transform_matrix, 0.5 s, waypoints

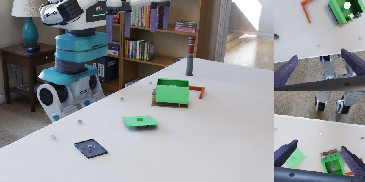R 353 -126 310, 0 0 -100, 2 100 0, 128. L 404 179 316, 0 0 -100, 0 -100 0, 128. Camera 1226 -1449 615, -47 81 -34, 86 51 3
right matrix: -1.000 0.025 -0.001 0.353 0.025 1.000 0.003 -0.126 0.001 0.003 -1.000 0.310; gripper: 0.128
left matrix: 1.000 0.001 -0.001 0.404 0.001 -1.000 -0.002 0.179 -0.001 0.002 -1.000 0.316; gripper: 0.128

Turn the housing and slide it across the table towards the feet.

right matrix: -0.842 0.539 0.031 0.404 0.538 0.842 -0.027 -0.165 -0.040 -0.006 -0.999 0.257; gripper: 0.048
left matrix: 0.993 0.120 0.000 0.452 0.120 -0.993 0.000 0.130 0.000 0.000 -1.000 0.272; gripper: 0.064
